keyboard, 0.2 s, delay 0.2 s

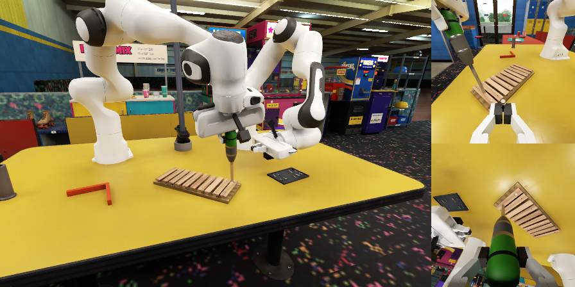R 47 176 618, 8 93 36, -94 18 -28, 36. L 154 266 776, -95 11 -30, -30 0 95, 2. Camera 401, 0 30 95, 100 -1 0

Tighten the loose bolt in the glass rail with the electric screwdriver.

R> a3 f2 w3 k5 j1 x36 L> x2
